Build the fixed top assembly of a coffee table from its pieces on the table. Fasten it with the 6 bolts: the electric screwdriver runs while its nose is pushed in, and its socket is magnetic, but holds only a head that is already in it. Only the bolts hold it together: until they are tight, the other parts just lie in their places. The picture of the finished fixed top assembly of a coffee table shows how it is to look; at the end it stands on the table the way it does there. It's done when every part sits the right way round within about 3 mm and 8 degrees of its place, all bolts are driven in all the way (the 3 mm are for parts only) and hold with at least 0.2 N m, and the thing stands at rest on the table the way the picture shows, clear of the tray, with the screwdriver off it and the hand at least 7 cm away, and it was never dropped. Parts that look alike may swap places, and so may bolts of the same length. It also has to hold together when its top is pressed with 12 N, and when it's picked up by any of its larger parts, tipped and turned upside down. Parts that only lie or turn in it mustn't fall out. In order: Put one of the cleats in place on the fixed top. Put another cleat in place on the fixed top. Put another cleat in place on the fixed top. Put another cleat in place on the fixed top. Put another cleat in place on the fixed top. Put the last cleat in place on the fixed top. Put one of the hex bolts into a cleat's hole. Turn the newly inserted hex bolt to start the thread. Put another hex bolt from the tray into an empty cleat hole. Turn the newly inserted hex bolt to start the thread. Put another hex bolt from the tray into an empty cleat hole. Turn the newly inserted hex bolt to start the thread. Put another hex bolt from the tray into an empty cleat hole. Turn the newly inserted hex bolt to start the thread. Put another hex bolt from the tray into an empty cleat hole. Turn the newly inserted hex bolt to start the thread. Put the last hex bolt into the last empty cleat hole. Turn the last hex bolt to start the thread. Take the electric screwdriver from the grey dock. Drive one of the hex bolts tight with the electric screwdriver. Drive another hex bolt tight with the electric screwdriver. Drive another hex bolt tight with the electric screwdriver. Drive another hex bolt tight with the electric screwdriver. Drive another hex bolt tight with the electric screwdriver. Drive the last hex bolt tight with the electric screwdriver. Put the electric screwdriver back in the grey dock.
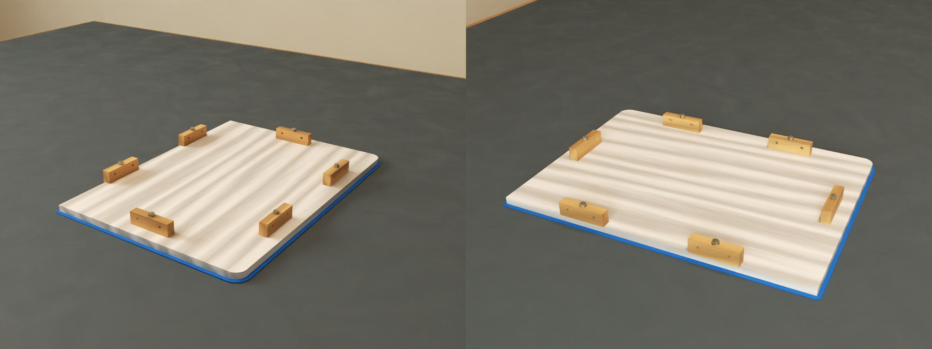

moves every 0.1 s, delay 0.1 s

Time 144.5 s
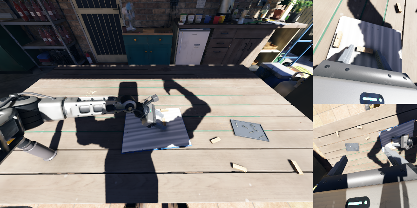C547 R573514288500600501400500501110e614484234 L510616325570571508511500401059e409556292 E501547

L500503500
hold
hold
L500503499500500500494
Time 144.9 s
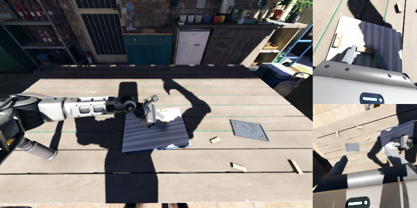C547 R573514288500600501400500501110e614484234 L510616325570571508511500401052e409556292 E501547

hold
L500503499499500501490
hold
L500503499500500500500
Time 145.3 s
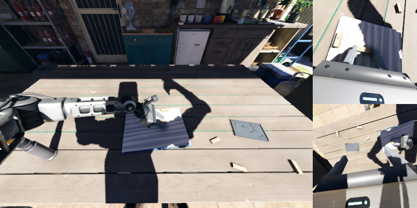C547 R573514288500600501400500501110e614484234 L510616325570571508511500401046e409556292 E501547

L500503499500500500500
hold
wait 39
L500498500
L500488500
